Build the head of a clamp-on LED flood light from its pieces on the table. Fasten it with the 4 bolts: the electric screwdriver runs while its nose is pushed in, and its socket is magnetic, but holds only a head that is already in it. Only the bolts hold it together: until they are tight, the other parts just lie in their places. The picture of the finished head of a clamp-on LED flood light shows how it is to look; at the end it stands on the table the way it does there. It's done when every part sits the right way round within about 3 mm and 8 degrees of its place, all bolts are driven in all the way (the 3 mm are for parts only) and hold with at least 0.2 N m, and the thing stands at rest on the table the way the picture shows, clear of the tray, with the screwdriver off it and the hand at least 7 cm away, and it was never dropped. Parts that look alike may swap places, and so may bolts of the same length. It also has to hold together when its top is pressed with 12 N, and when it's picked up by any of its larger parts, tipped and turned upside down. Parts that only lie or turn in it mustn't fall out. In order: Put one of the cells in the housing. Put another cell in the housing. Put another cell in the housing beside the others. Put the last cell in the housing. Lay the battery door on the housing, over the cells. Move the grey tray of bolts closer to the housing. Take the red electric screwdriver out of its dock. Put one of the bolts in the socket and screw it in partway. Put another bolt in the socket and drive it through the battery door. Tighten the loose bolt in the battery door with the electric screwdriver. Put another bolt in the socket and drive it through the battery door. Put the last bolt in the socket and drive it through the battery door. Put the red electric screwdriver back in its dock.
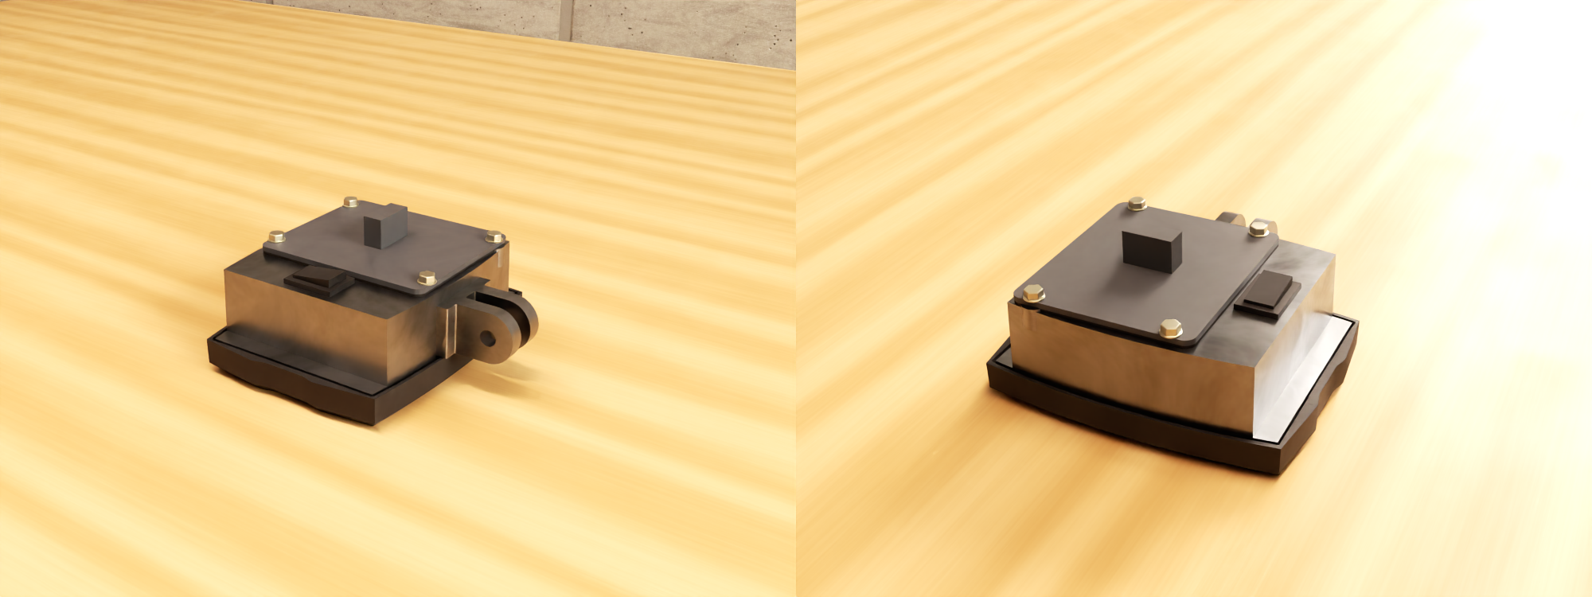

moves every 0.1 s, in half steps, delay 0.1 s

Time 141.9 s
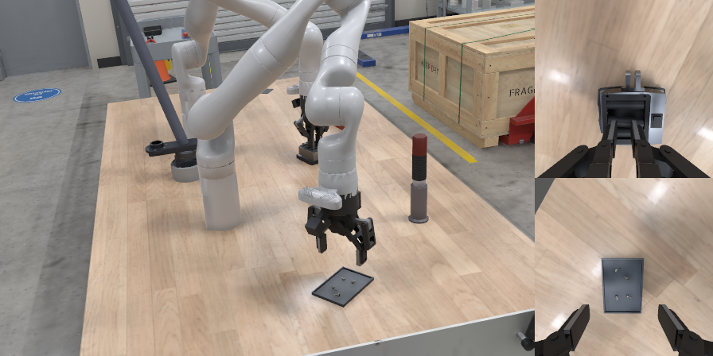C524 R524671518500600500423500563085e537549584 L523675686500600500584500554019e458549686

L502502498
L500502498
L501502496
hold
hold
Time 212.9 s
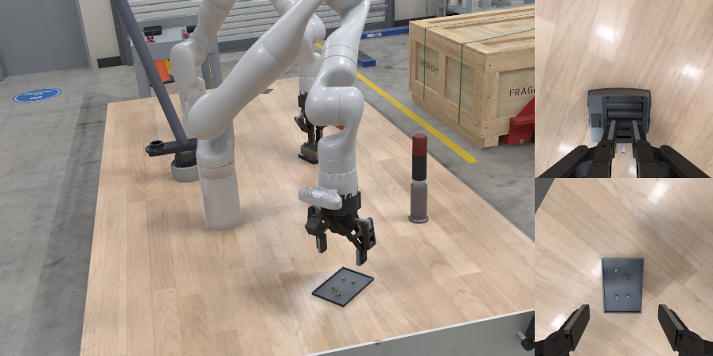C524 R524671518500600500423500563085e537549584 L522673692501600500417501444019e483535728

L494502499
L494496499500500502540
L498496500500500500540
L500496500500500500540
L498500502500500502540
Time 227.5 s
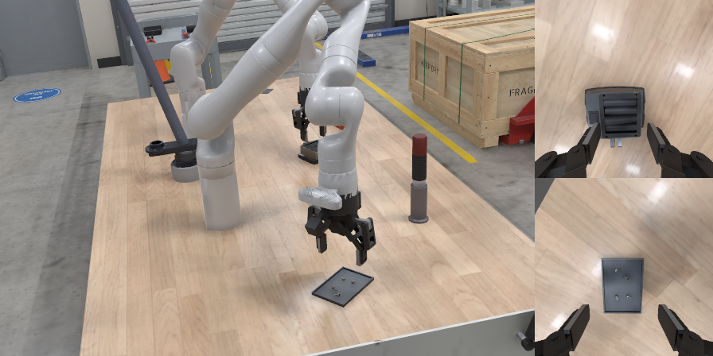C524 R524671518500600500423500563085e537549584 L520671691495600497418494444062e485536732

L492510490494498507500
L497508497
L498506498
hold
hold
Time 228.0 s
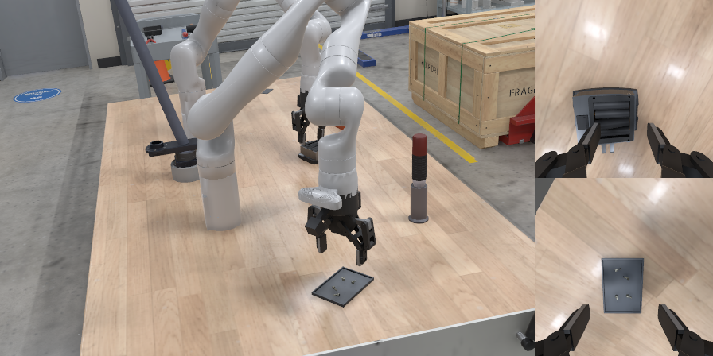C524 R524671518500600500423500563085e537549584 L519673690491599494418489443062e488537733

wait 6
L500502500
L500504500
hold
L498504502
hold
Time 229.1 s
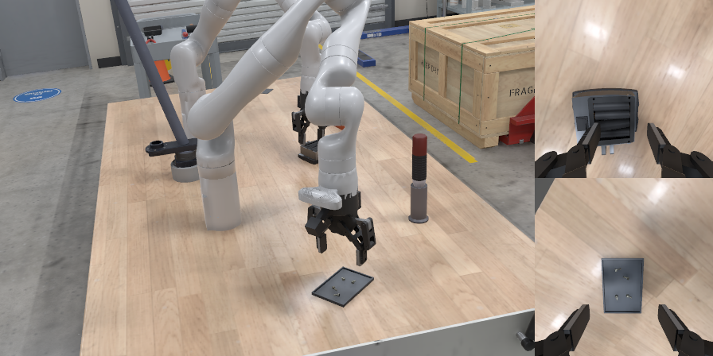C524 R524671518500600500423500563085e537549584 L519673690491599494418489443062e488537733

L500504502
hold
L502504502
hold
L502504502
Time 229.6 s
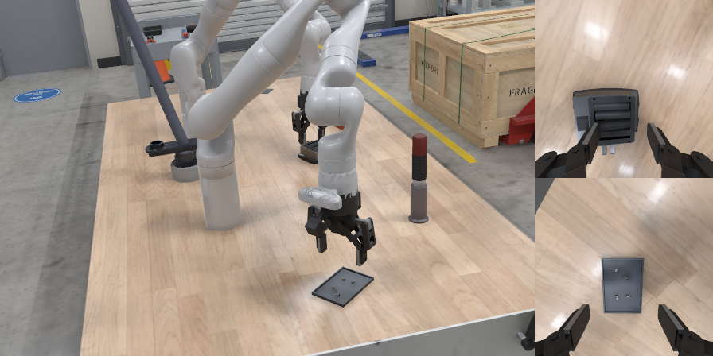C524 R524671518500600500423500563085e537549584 L519673690491599494418489443062e488537733

L502506502
L501504504
L501504504
hold
L502504502
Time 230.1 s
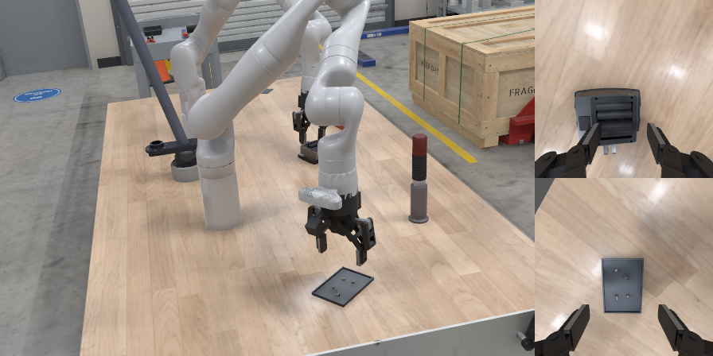C524 R524671518500600500423500563085e537549584 L520673690491599494418489443062e488537733

L502504502
L503504503
hold
L503504505
hold
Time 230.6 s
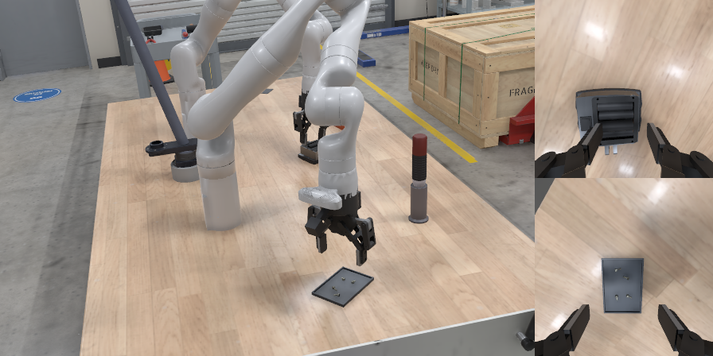C524 R524671518500600500423500563085e537549584 L520674691491599494418489443062e488537733

L500504502
hold
hold
hold
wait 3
Le509504512
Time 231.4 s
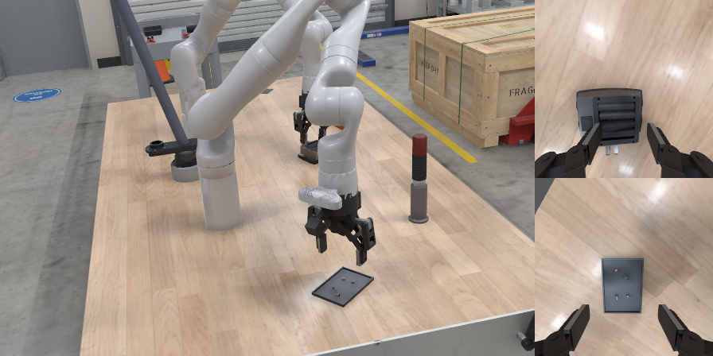C524 R524671518500600500423500563085e537549584 L520674691491599494418489443062e488537733

hold
hold
hold
hold
hold
hold
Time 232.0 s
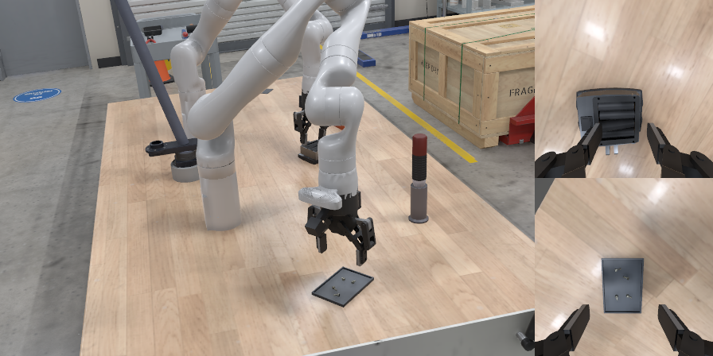C524 R524671518500600500423500563085e537549584 L520674691491599494418489443062e489538734

hold
hold
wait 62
L500500500
L500496500
L500490500500494500500
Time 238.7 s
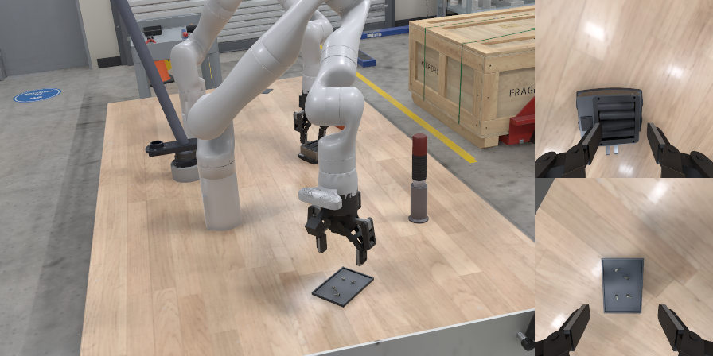C524 R524671518500600500423500563085e537549584 L520674691491599494418489443062e489538734

L502484500500486500500
L503486503504466501500e476486480
L505494505506444499500e462486452
L505498505506434499500e456490441
L507498506506434499500
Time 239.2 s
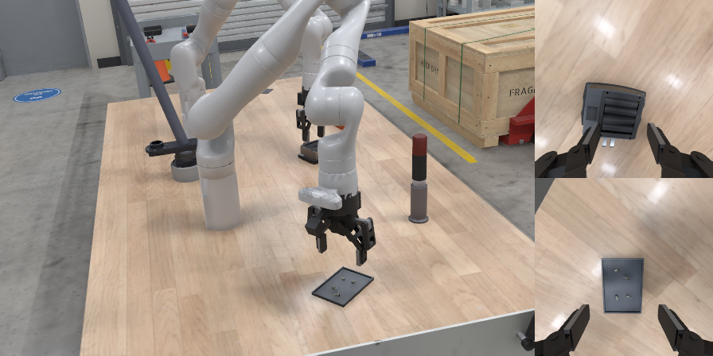C524 R524671518500600500423500563085e537549584 L521671691492600494435491425062e484535730

L507498504506438499500
L505500503507438497500
L505500503507438497500
L505500505505438497500
L505500505505438497500
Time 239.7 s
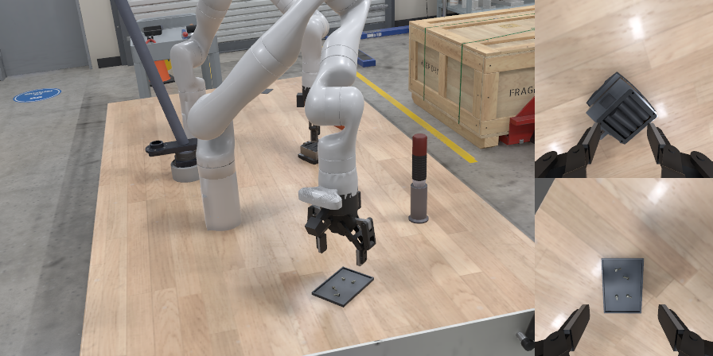C524 R524671518500600500423500563085e537549584 L522671692496600496495496400062e477534719

L505500507504436499500e474504461
L505500505504432499500e464510443
L507500506505438497460e464512443
L504502501503456497460
L503502503500476498460
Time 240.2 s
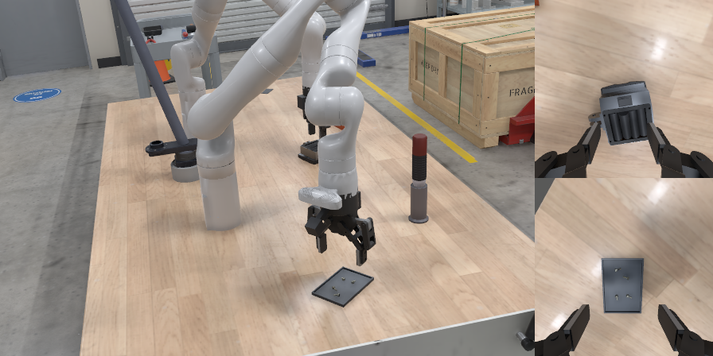C524 R524671518500600500423500563085e537549584 L524671693499600499548499412062e470536709

L500502502500490500461
L500500500
hold
hold
hold
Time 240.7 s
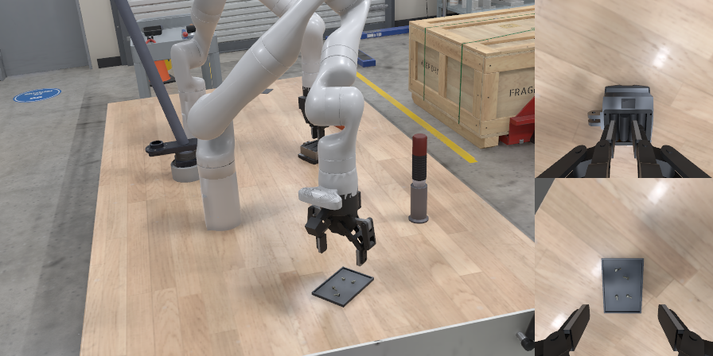C524 R524671518500600500423500563085e537549584 L524671693500600499557499418021e469537708

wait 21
L502502500
L502504500
L502508502502500500500
L502512502
L500514500
L500512500
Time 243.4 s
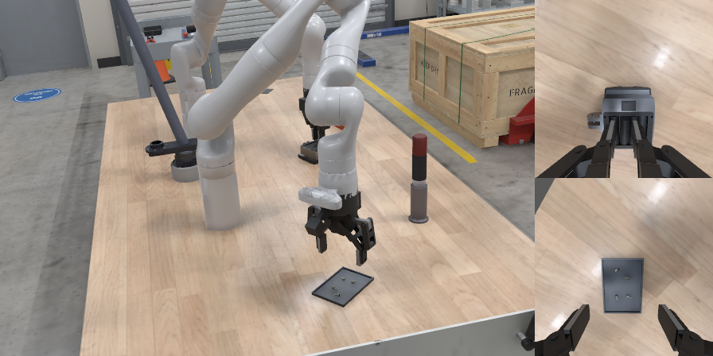C524 R524671518500600500423500563085e537549584 L525673694500600500557500418021e470538707

L500508500
L502506500
L502506498
hold
L500504500
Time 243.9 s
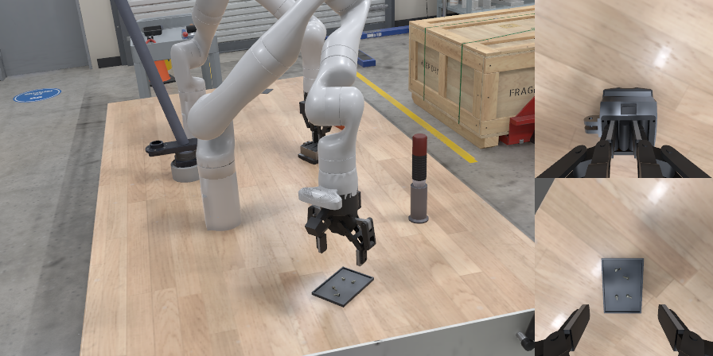C524 R524671518500600500423500563085e537549584 L525675694500600500557500418021e471539706

hold
hold
hold
hold
hold
hold
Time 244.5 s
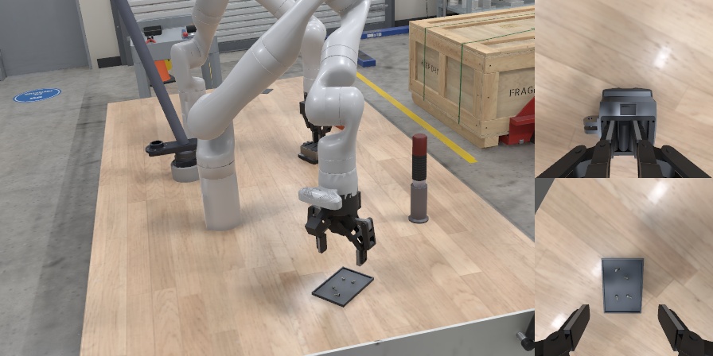C524 R524671518500600500423500563085e537549584 L525675693500600500557500418021e471539706

hold
hold
L500502500500502500490
L500502500500502500490
L500502500500500500488
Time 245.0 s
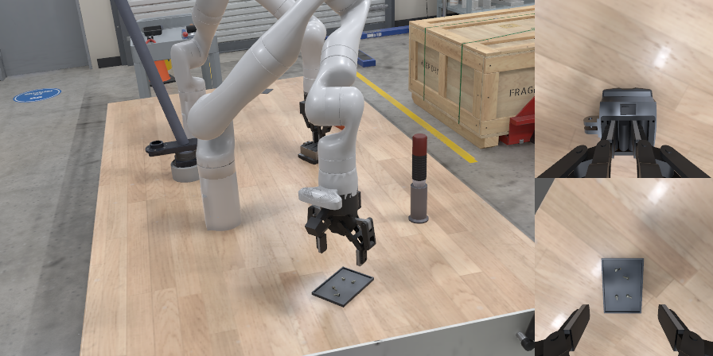C524 R524671518500600500423500563085e537549584 L525675694500600500557500418014e471539706

L500500498
hold
hold
hold
hold
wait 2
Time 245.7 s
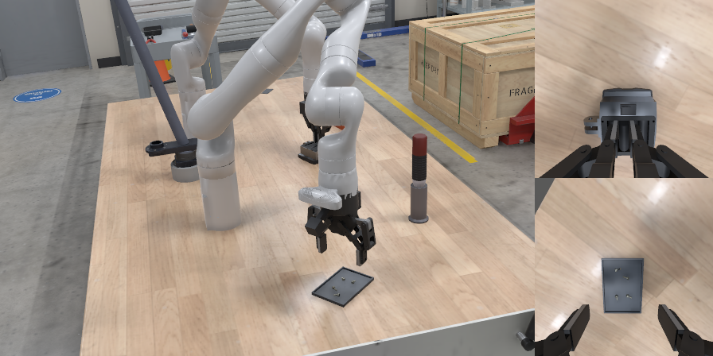C524 R524671518500600500423500563085e537549584 L525675694500600500557500418013e471539706

hold
hold
hold
hold
hold
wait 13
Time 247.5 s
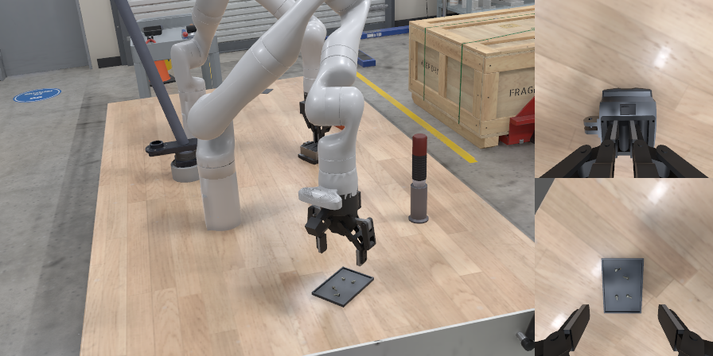C524 R524671518500600500423500563085e537549584 L525675693500600500557500418013e471539706

hold
hold
hold
hold
hold
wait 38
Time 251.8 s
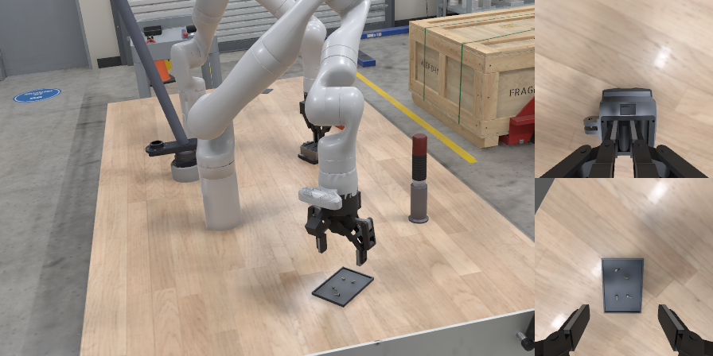C524 R524671518500600500423500563085e537549584 L525675693500600500557500418013e471539706

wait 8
L500500500497500503500
L500500502494500507500
L500498502494500509500
L500498502494500509500
L500498502494500509500
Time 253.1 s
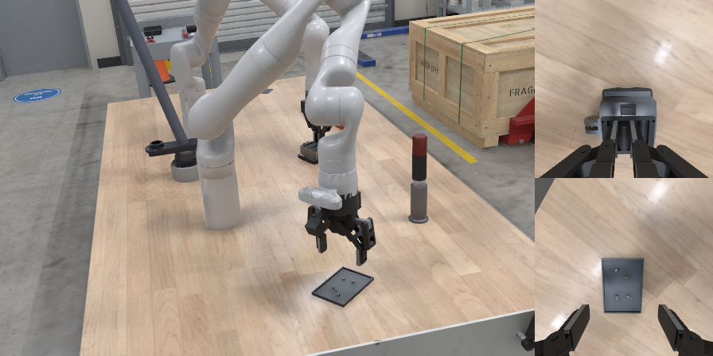C524 R524671518500600500423500563085e537549584 L525675693495600496557500418013e475539709

L500500502494500509500
L502498500494500507500
L500498500494500507500
L500500500494500507500
L500502500494500507500
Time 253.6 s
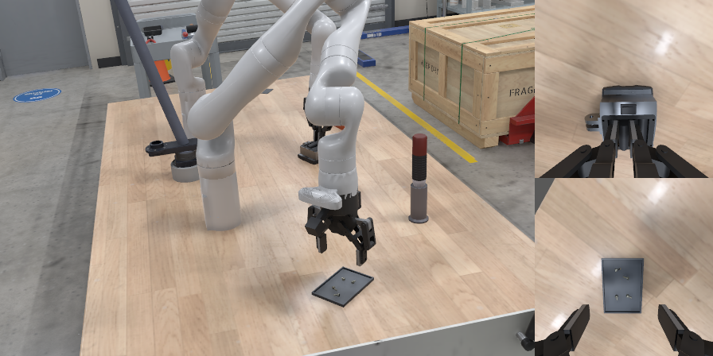C524 R524671518500600500423500563085e537549584 L525674694489599491557499418013e480540713

L500500500
hold
hold
hold
hold
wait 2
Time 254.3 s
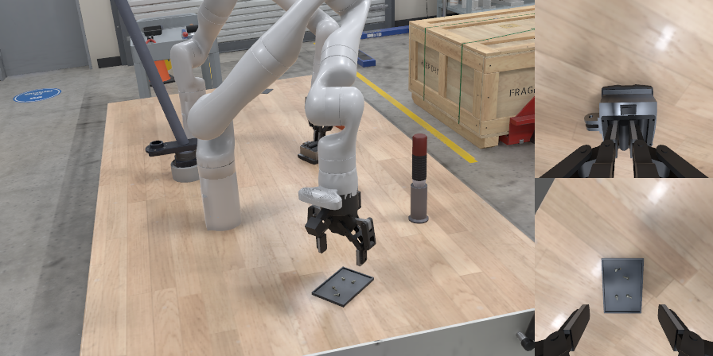C524 R524671518500600500423500563085e537549584 L525674694486598489557499418013e481541714

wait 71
L498502500
hold
hold
hold
L498500500
hold
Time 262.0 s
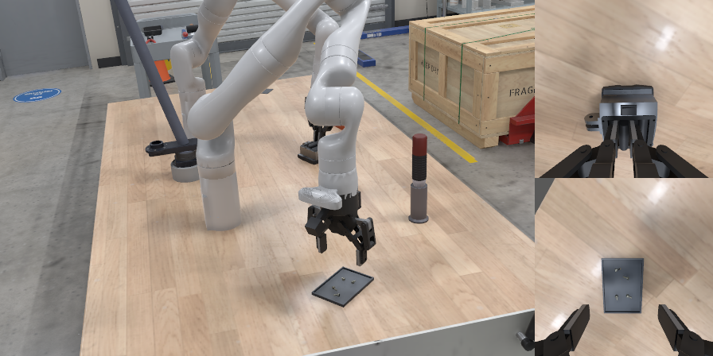C524 R524671518500600500423500563085e537549584 L525674694486598489557499418013e481541714

hold
hold
hold
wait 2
L500500500500500500515
L500500500500500500509
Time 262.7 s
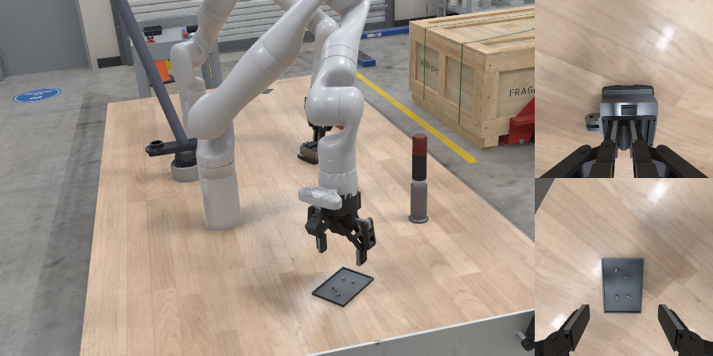C524 R524671518500600500423500563085e537549584 L525674694486598489557499418015e481540714

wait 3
L500500500
hold
L500496500
L500492500
L502484500500502500500
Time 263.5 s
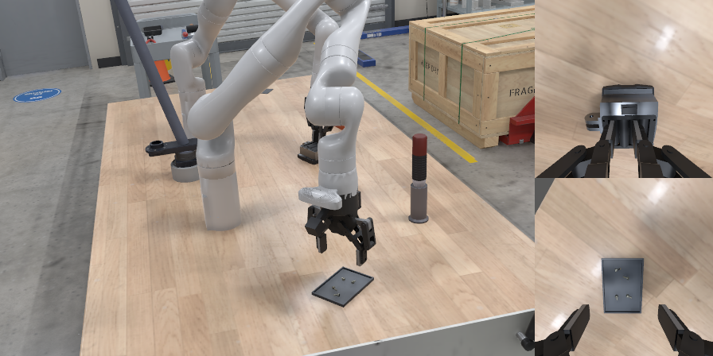C524 R524671518500600500423500563085e537549584 L524674694486598489557499418022e481540714

L500480500500510498540
L498484500499530496500e487490503
L494492499498552491500
L494496499496566489500e504484538
L497496497496570489500e513482552
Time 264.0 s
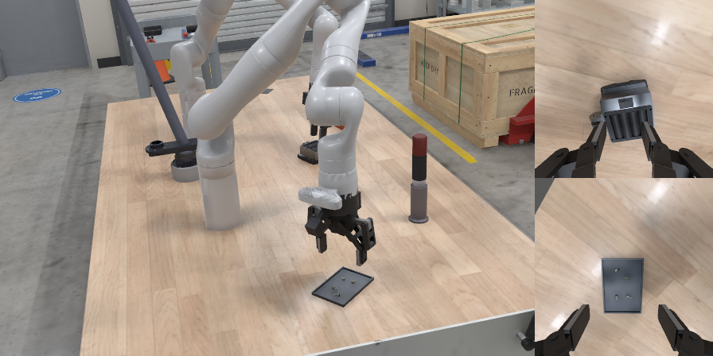C524 R524671518500600500423500563085e537549584 L524671694488599491538497408058e479538715

L498498498497572487500
L495498495496572489500
L493498496500574490500
L492500500502576490500
L493498496500576490500
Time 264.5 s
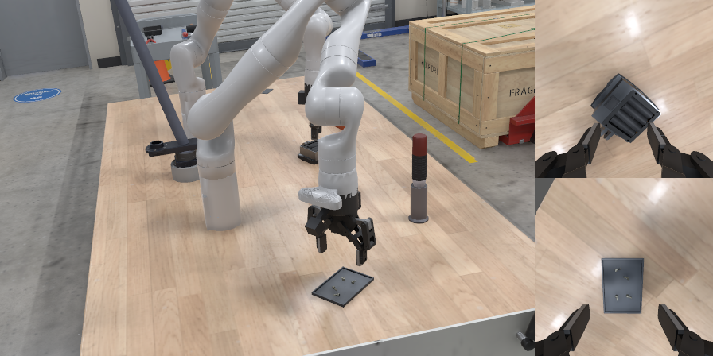C524 R524671518500600500423500563085e537549584 L522670694494600496464494407062e479534724

L494498499502574490500
L495498497501562494500
L496500499503546497500
L500500502503526497500
L498502500500510498500
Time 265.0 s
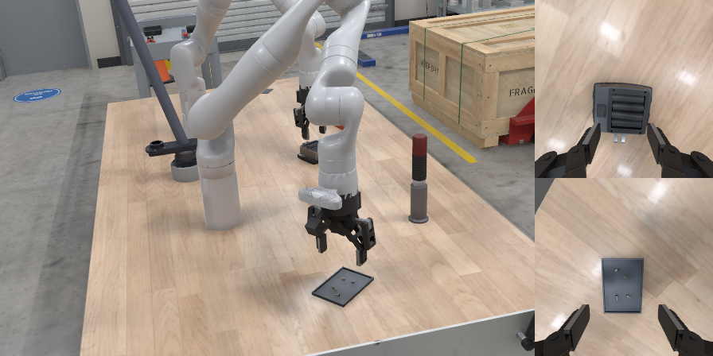C524 R524671518500600500423500563085e537549584 L521670694499600500420499441062e479533727

L500500500
hold
hold
hold
hold
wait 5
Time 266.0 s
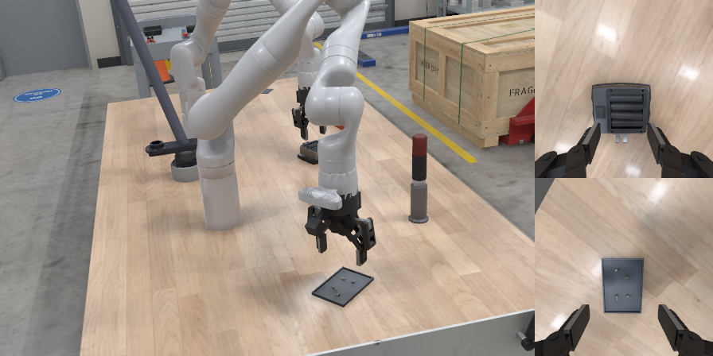C524 R524671518500600500423500563085e537549584 L521670694500600500419500442062e479533727

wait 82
L500500500500500500460
L500500500500500500460
L500500500500500500460
L500500500500500500476
hold
hold
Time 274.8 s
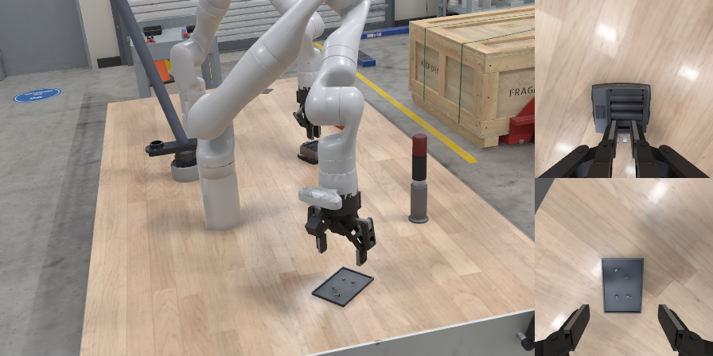C524 R524671518500600500423500563085e537549584 L521670694500600500419500442018e479533727

hold
L500500498
L498502498
L499506496
L497510495
L498512491
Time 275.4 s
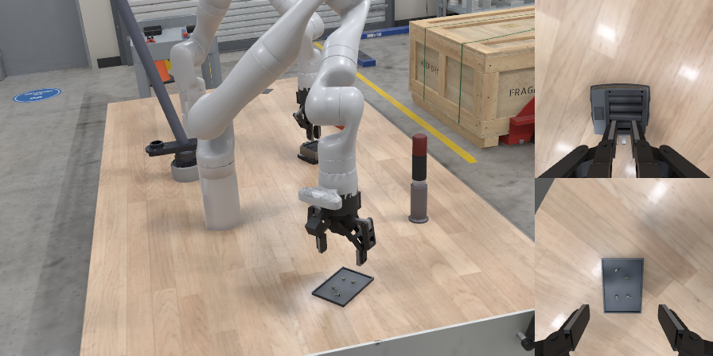C524 R524671518500600500423500563085e537549584 L521671693500600500419500442018e479533726

L498510491
L499508494
L501506496
hold
hold
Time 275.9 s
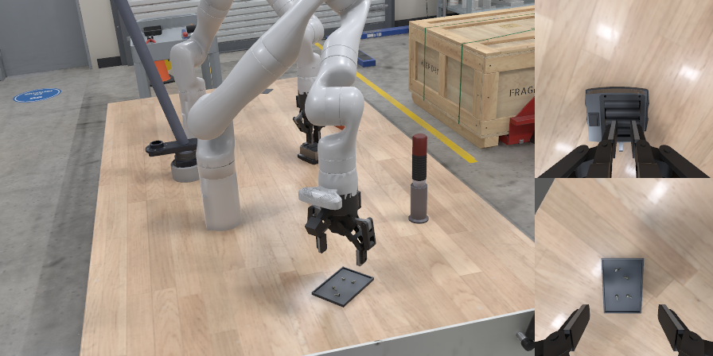C524 R524671518500600500423500563085e537549584 L521673691500600500419500442018e480535724

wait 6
L500502500500500502500
hold
L500504500
hold
L500504500
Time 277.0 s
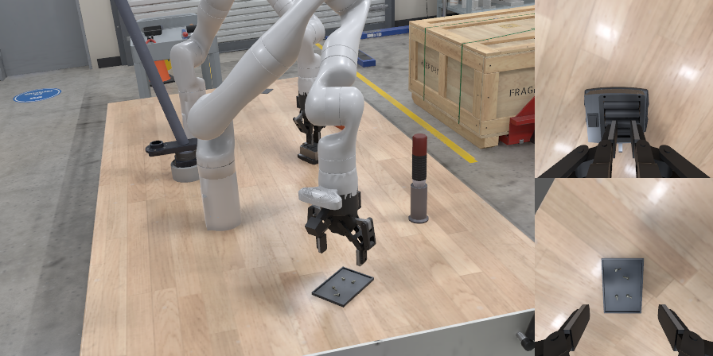C524 R524671518500600500423500563085e537549584 L521673691499600499419499442018e481535725

L502504500
L502504502
L502502502
L502504502
L502502500
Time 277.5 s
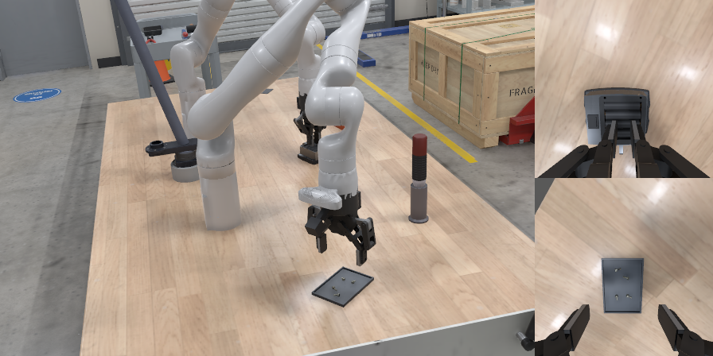C524 R524671518500600500423500563085e537549584 L521674692499600499419499442018e481535724

L502500500
L502502500
L502502502
L502504502
L503502503
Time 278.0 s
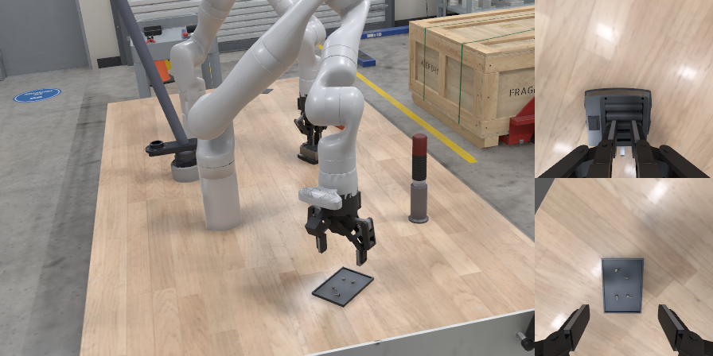C524 R524671518500600500423500563085e537549584 L521675692499600499419499442018e482536724

hold
hold
hold
hold
hold
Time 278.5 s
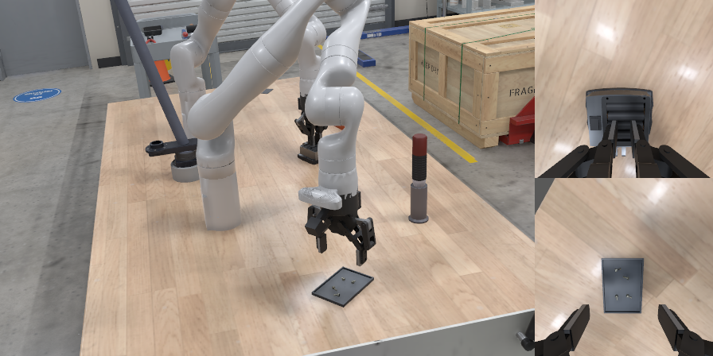C524 R524671518500600500423500563085e537549584 L522675692499600499419499442018e482536725

Le511504513
hold
hold
hold
L500498500500500500540
